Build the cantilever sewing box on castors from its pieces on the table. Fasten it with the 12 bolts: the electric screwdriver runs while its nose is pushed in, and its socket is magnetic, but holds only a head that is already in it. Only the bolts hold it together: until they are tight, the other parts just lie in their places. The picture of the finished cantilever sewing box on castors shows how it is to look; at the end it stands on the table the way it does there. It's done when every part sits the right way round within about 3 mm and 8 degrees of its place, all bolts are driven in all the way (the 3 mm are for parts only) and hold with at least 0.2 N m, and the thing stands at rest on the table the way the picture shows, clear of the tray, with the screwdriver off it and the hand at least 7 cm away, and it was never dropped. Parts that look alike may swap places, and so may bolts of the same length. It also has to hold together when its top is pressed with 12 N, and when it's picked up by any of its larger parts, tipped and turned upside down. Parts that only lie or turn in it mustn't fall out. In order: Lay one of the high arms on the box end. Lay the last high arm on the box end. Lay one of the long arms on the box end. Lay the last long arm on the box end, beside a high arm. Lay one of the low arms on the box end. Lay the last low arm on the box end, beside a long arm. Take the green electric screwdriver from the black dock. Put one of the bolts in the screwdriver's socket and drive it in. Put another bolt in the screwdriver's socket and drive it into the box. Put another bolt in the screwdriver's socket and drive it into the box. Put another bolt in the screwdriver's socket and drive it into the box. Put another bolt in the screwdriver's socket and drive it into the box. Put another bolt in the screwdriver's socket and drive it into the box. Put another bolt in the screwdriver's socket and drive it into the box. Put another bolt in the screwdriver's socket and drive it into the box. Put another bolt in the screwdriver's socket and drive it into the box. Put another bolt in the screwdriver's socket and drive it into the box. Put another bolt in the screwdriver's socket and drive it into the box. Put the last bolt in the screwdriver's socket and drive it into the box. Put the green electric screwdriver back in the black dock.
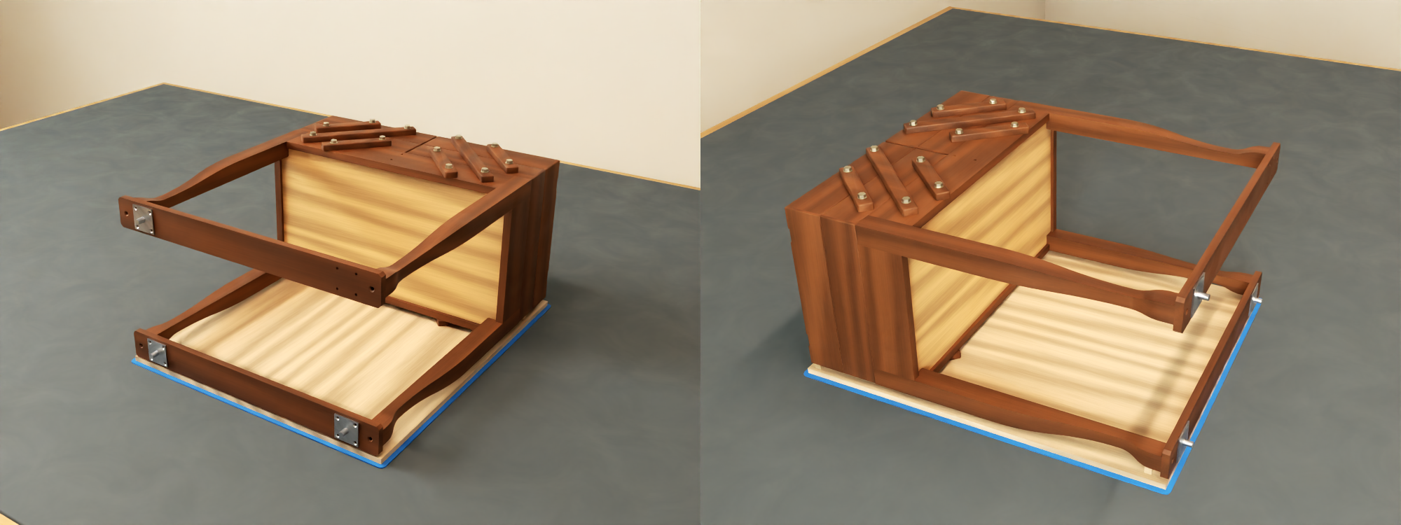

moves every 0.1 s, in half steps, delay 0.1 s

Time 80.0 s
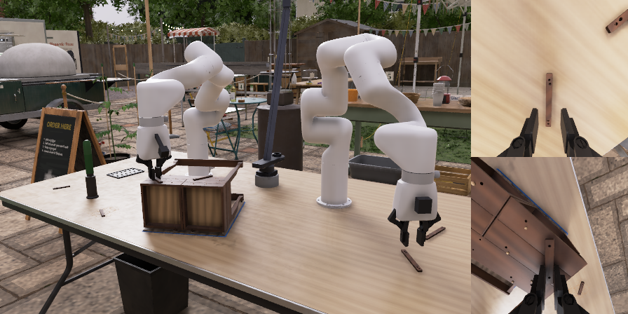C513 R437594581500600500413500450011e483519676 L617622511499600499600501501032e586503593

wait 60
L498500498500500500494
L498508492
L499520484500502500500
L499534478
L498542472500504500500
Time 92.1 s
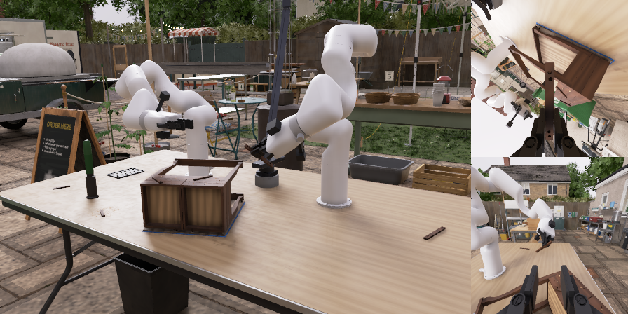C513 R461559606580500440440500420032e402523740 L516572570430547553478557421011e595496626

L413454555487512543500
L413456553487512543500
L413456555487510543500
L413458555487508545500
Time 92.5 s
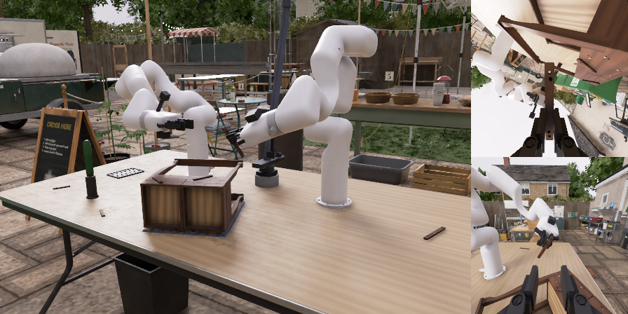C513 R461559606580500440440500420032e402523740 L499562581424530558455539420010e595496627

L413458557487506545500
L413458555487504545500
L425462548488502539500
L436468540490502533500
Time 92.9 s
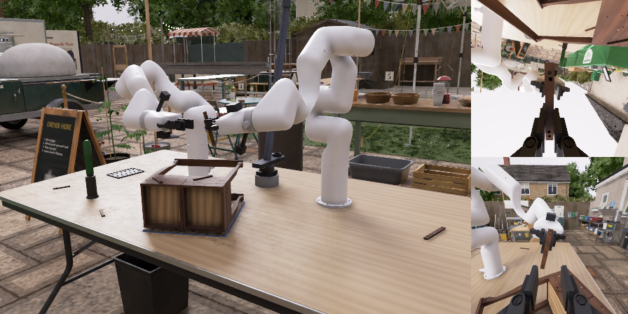C513 R461559606580500440440500420032e402523740 L481554592421511560441515420011e593496625

L456476526493498524500
L473488516497498514500
L488494507
L494500502500500502500
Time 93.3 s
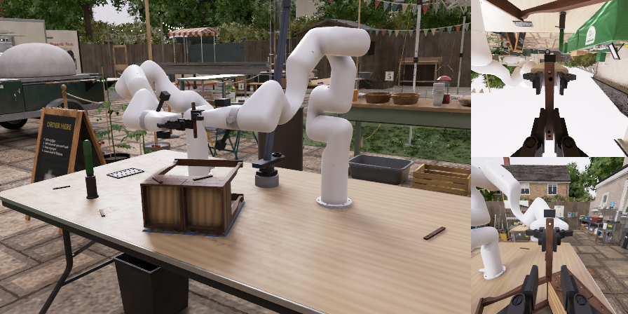C513 R461559606580500440440500420032e402523740 L471548599420500560440500420011e590495624

hold
hold
hold
hold
hold
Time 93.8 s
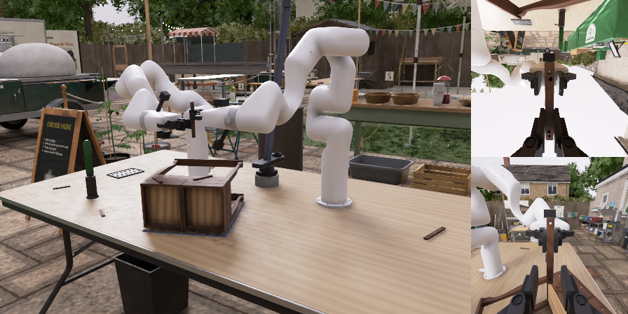C513 R461559606580500440440500420032e402523740 L471548599420499560440500420011e589496623

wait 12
R500500500500500498490
R506500494
R517500487
R523498483
R519500485
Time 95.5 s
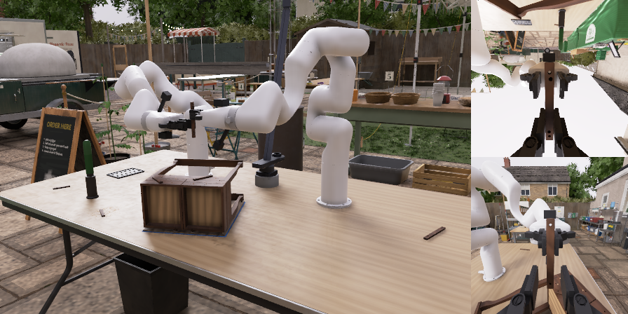C513 R463559604580499441441500420031e401524738 L471548599420499560440500420011e589496623

R513500491
hold
hold
R500500500500500502478
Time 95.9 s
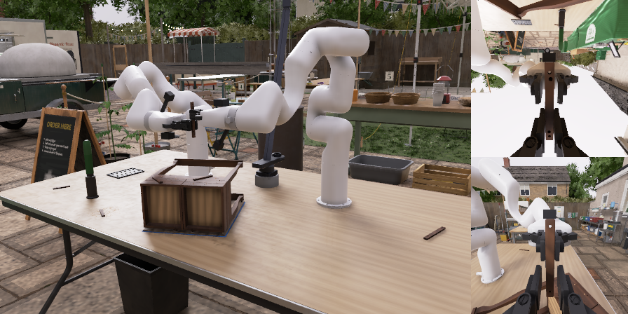C513 R465559603580499440440500420022e400524735 L471548599420499560440500420011e589496623

hold
R500500500500500500500
L500500500
hold
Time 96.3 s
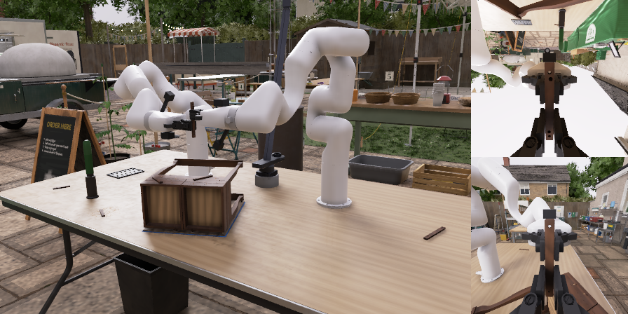C513 R465559603580500440440500420011e401524735 L471548599420499560440500420011e589496623

hold
hold
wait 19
L500500500500500500515
hold
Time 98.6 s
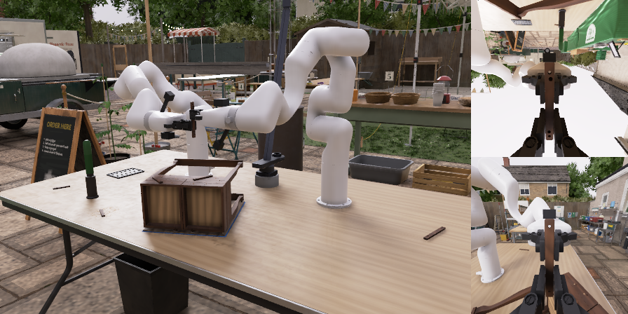C513 R465559603580500440440500420011e400524735 L471548599420499560440500420011e589496623

hold
hold
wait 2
L504500498
L513500491
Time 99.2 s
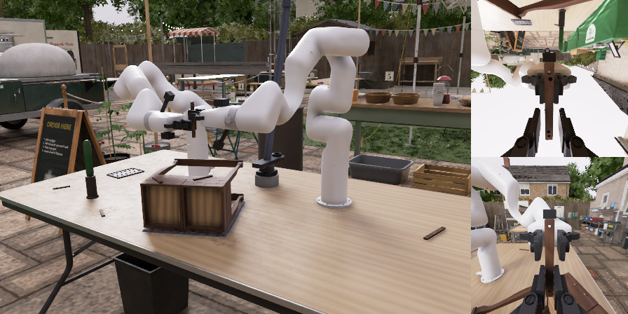C513 R466559603580500440440500420011e400524735 L471548599420499560440499420026e589496623

R496500502 L527500480
R490500507 L550502467500500498500
R479502511504500502500 L571506456500500494506
R475508509512500509500 L587512451501500486500
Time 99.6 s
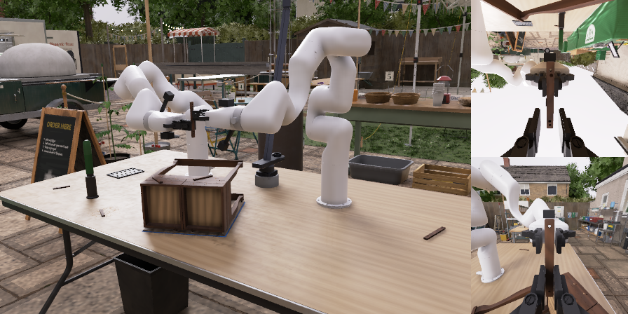C513 R465559603580500440440500420011e401524736 L476549596420500560440500420026e591495624

R474514498521500517500 L597520458503502478500e535502514
R477522485534500528500 L604530466504500470500
R478528473546502539500 L608536472504498464500
R478534467553504545500 L610540476502496460500
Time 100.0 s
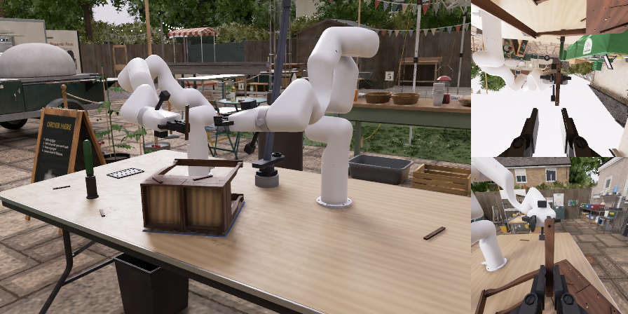C513 R459562603579517441440505421011e410515737 L495552587420510560441509420032e598496627

R476538463555508547500 L610542476502496460500
R474538464553510547500 L607544478502496460500
R476536465553512549500 L610544476504494460500
R472536464553514551500 L607542478502492460500
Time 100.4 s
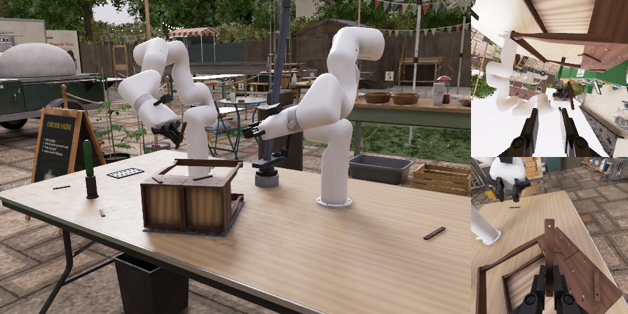C513 R454569596563561453433514427011e436499723 L517561582423530557449526418032e604497635

R472534464551514553500 L609542478502490458500
R474534464549516553500 L605540478500490460500
R472538464547516553500e625562385 L610542474500488460500
R478542471539514546500 L606542476500486460500
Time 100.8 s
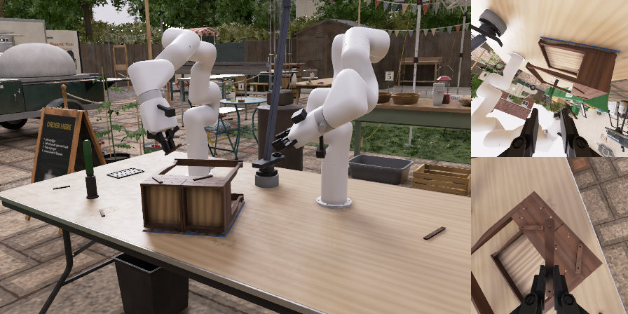C513 R448575589530592477420511441011e469500700 L540569577430549552465540415032e606499641

R481546477532512538500 L608540476500484460500
R485552487521508525500 L608538476498484462500
R492554494509504515500e526532469 L610540474498484464500
R496544498502502506500 L610542474496482464500
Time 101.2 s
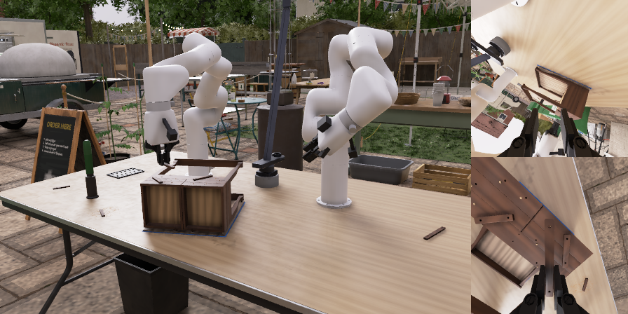C513 R445584584503600499414502449011e482512683 L561578573439566544486546412032e605500645

R502528498 L608542476496480464500
L610540476496480464500
R500504500 L610540474496478464500
L610540474494478466500
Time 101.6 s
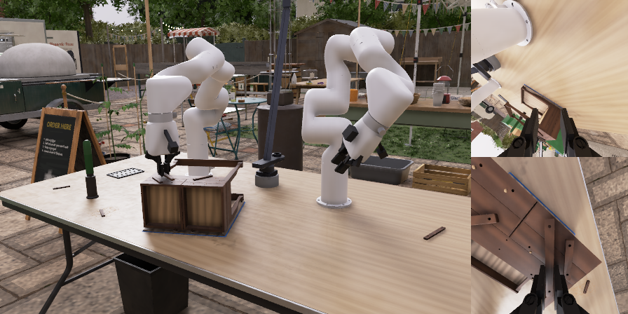C513 R444591584500600500413500450011e484515681 L584586568452580535510545411032e602499645

L610540476492478465500
L608540476490476465500
L608540474490476467500
L612542474488474469500
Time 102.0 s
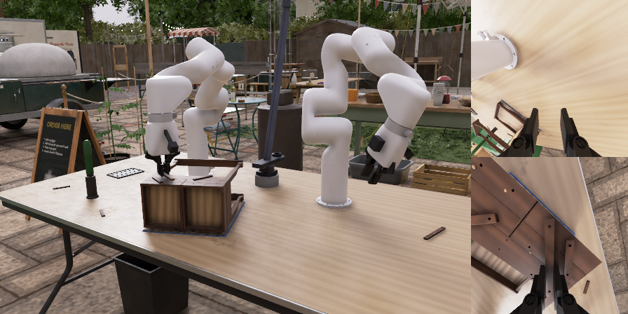C513 R444591584500600499413500450011e484515682 L606594563466591524534536413032e600498644

L610540476488474469500
L607540478486474469500
L608542476486474471500
L602544476486476473500
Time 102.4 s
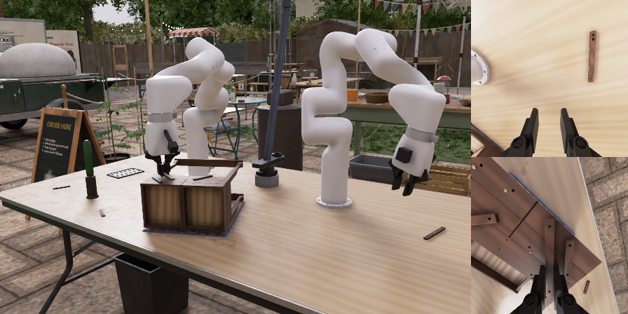C513 R444591584500600499413500450011e484515682 L628603558483598512556520419032e598497638

L593552479485478475500
L563558486489484483500
L537564492493490490500
L514554495
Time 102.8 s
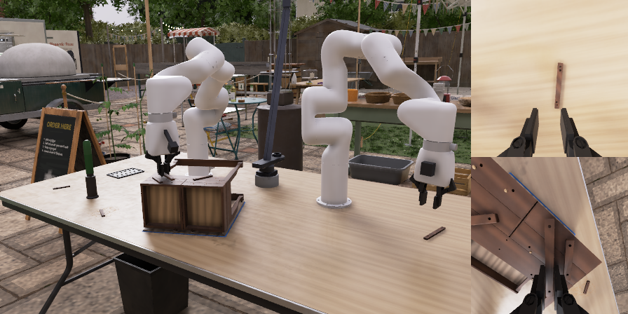C513 R444591584500600499413500450011e484515682 L646613554496600502569504428032e598496627

L506536498
hold
hold
hold
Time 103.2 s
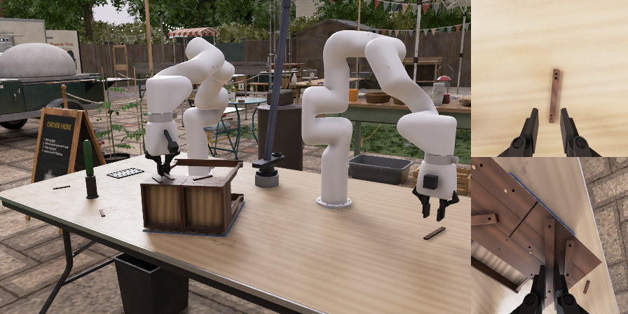C513 R444591584500600499413500450011e484515682 L648621553498600501570502429032e599496619

L500502500
hold
L500500500
hold
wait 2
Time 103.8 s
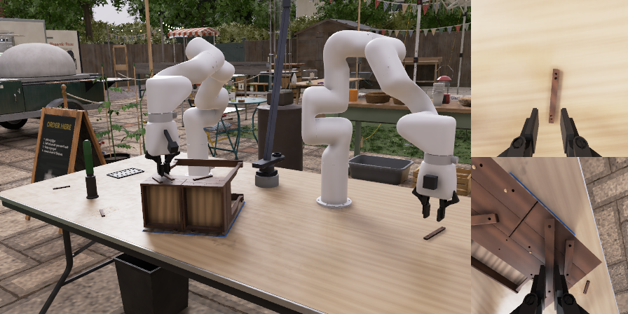C513 R444591584500600499413500450011e484515682 L648621553499600500570501429032e599496619

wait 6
R500506500
R500512498
R500514498
R502508498
R502504500
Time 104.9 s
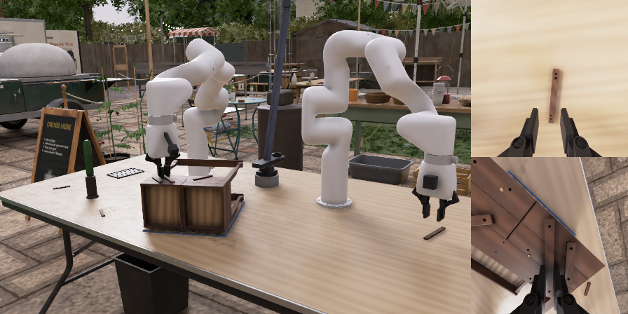C513 R444593584500600500413500450011e484515681 L648621553499600500570501429032e599496619

hold
R502502502
hold
R500502502
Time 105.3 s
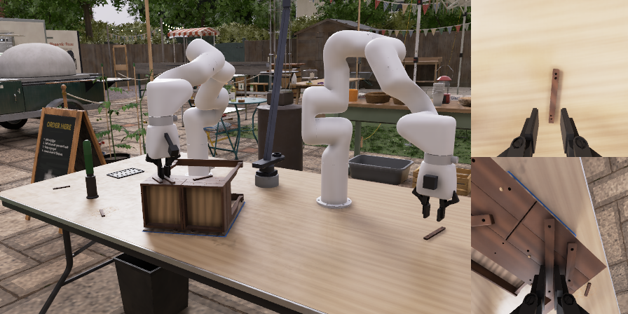C513 R444594584500600499413500450011e485515681 L648621553499600500570501429032e599496619

hold
R500504500
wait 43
L498504498500500500494
L496512494500504500500
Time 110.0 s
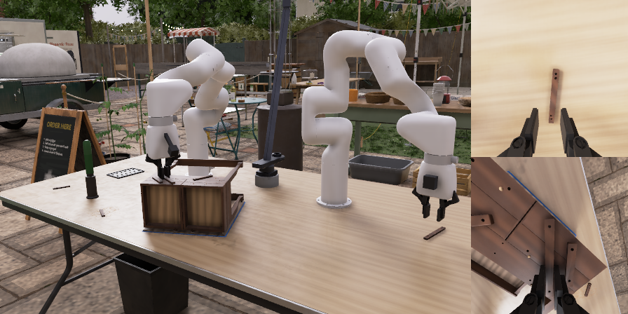C513 R444594584500600499413500450011e484515681 L648621553499600500570501429032e599496619

L495524490500508500500
L495538482500510500505
L495544482500510500500
L495540488
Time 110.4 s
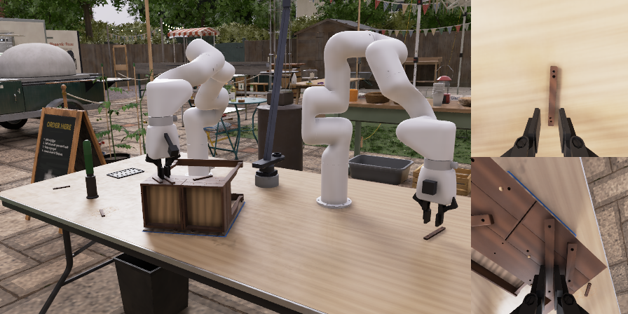C513 R444594584500600499413500450011e484515681 L647626551498600500567501426026e598497612

L498528496
L500516500
L500508500
L500506502
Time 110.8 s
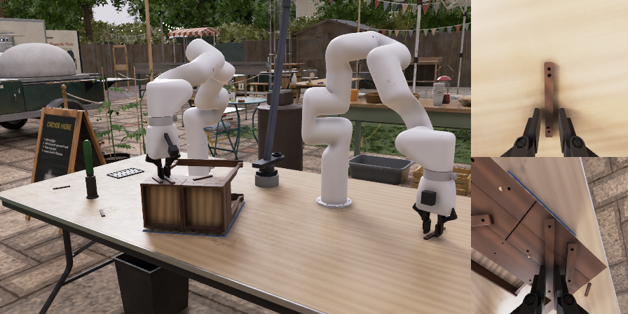C513 R444594584500600499413500450011e484515681 L646632549498600501565502424026e598499604

hold
L500502500
hold
hold
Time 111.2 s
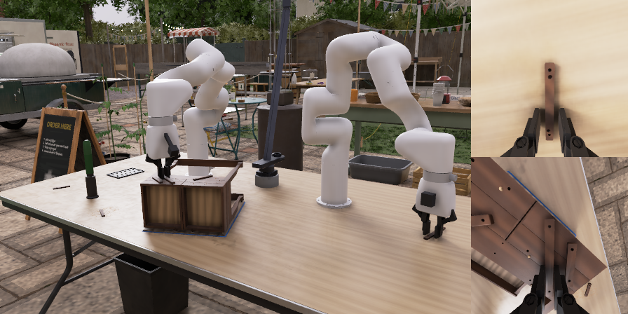C513 R444594584500600499413500450011e484515681 L646633549498600501565501424026e598499603

R500504500500500500514 L500500500500500500474
R500504500500500500508
hold
hold
hold
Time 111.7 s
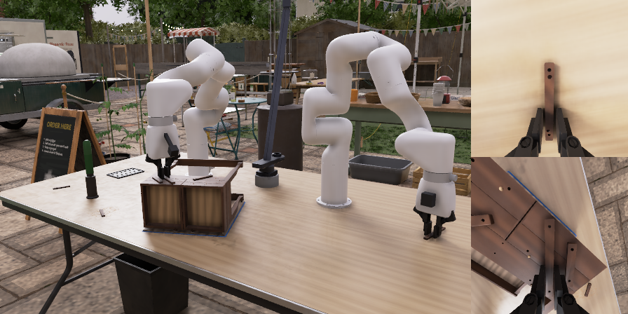C513 R444594584500600499413500450011e484515681 L646633549498600501565501424014e598499603

hold
R502504502
hold
hold
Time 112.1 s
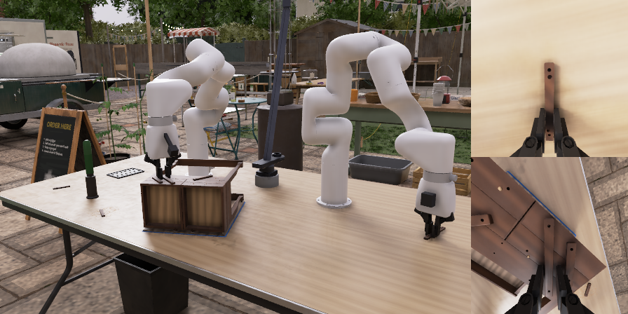C513 R444594584500600499413500450019e484515681 L646633549498600501565501424011e598499603

hold
hold
hold
hold
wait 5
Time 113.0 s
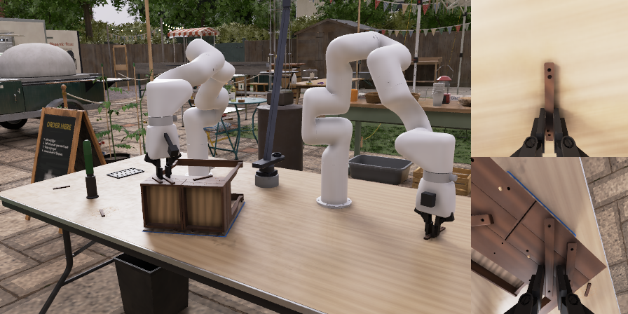C513 R444594584500600499413500450019e484515681 L646633549498600501565501424010e598499603

hold
R502496500 L500492500
R502486500500500500513 L498480500
R502462502498500498500 L492458502500502502500
R500438504494498494500e487478521 L480440505504506504500
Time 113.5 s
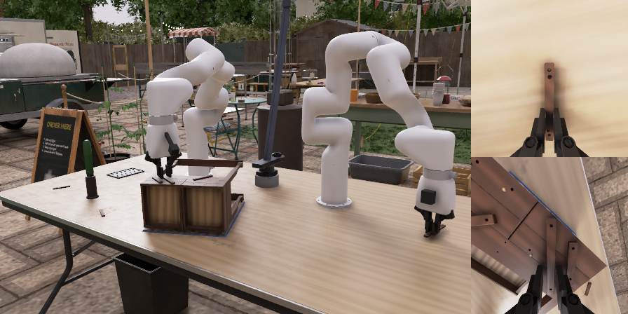C513 R445592584501600499413500450021e484515681 L646630549498600500565501424010e598499605

R503432512485494481500 L457432512508510508500
R509444525474490466500 L426440524511516517500
R510454537463486454500 L404448530513520523500
R514458541455484449500 L394456530515524525500
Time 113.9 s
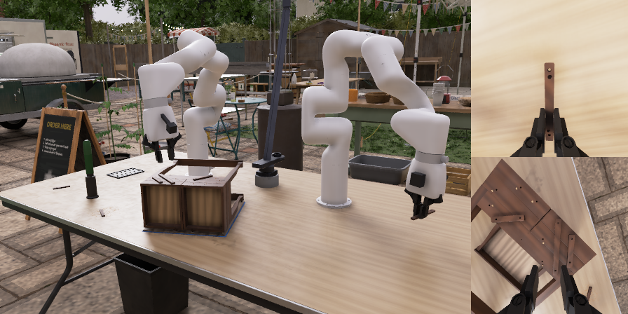C513 R445580587517598486417507445032e478507690 L635618553491599505558510419010e598496622

R516462543451484447500 L392456530515524525500
R515466545451484447500 L390458532514524527500
R517466545449484447500e298522626 L390456532512522527500e500506542
R520458543445486449500 L388456532512522529500
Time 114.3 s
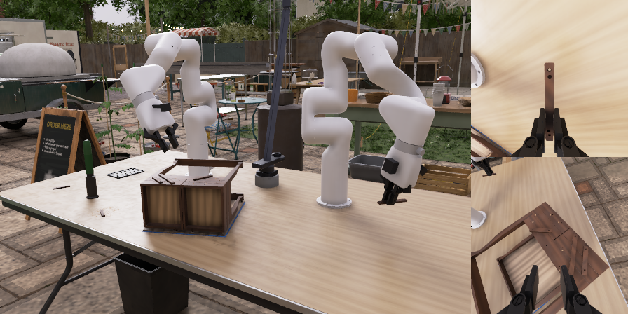C513 R449573596553575460429515432032e448497715 L614609559476596517541526413010e599497636

R515456545443490451500 L390454530510522529500
R515456547443492451500 L390454528510522531500
R514458543447494453500 L390454528508522531500
R514462537452496459500 L392456528508520533500
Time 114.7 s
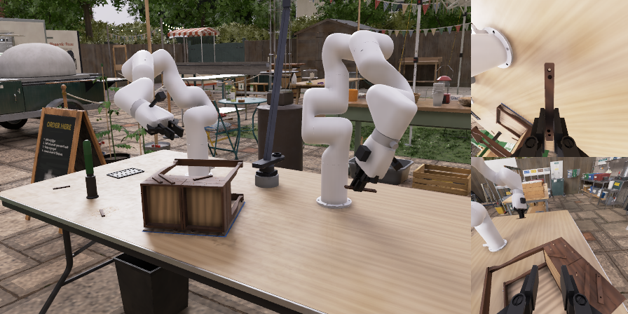C513 R452565604574538445438509422032e415511737 L594601565464589527524537410010e600498643

R523470521462498468500 L392454530506520532500
R532480500473500478500 L394456530506520532500
R537488488485498487500 L394456528504518532500
R529496484 L392456530506518532500
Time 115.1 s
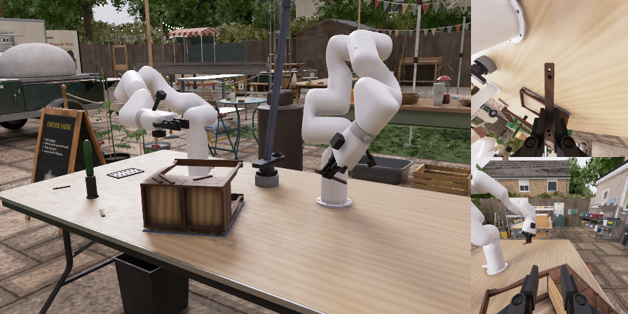C513 R458559608580502441441500420032e399530744 L570591571449577538499544410010e604500646

R515498487 L394454530504516534500
R506500494 L392454528504516536500
L390456528502514534500
L390458528502514534500
